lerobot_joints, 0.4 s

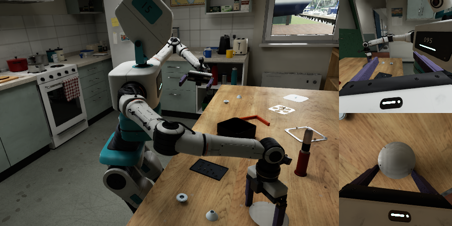R joints 81 59 -90 65 -91 81 -18, 521 -487 13, 0 0 -100, 39 -92 0, 120. L joints -45 125 32 122 27 56 67, 313 46 318, -25 -97 -6, -96 24 13, 128. Torso joints 285. Base. Camera 283 -1089 650, -8 92 -39, 100 7 -5
{"right_j1.pos": 80.8, "right_j2.pos": 59.0, "right_j3.pos": -90.4, "right_j4.pos": 64.7, "right_j5.pos": -90.7, "right_j6.pos": 80.6, "right_j7.pos": -17.5, "right_grip.pos": 94, "left_j1.pos": -45.0, "left_j2.pos": 124.6, "left_j3.pos": 32.1, "left_j4.pos": 121.6, "left_j5.pos": 26.9, "left_j6.pos": 56.5, "left_j7.pos": 67.0, "left_grip.pos": 100, "t1.pos": 284.7, "forward.pos": 0.0, "left.pos": 0.0, "turn_left.pos": 0.0}

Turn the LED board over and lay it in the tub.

{"right_j1.pos": 80.7, "right_j2.pos": 59.0, "right_j3.pos": -90.4, "right_j4.pos": 64.7, "right_j5.pos": -90.7, "right_j6.pos": 80.4, "right_j7.pos": -17.6, "right_grip.pos": 86, "left_j1.pos": -52.2, "left_j2.pos": 124.9, "left_j3.pos": 32.6, "left_j4.pos": 121.0, "left_j5.pos": 35.0, "left_j6.pos": 51.4, "left_j7.pos": 92.1, "left_grip.pos": 100, "t1.pos": 285.7, "forward.pos": 0.0, "left.pos": 0.0, "turn_left.pos": 0.0}
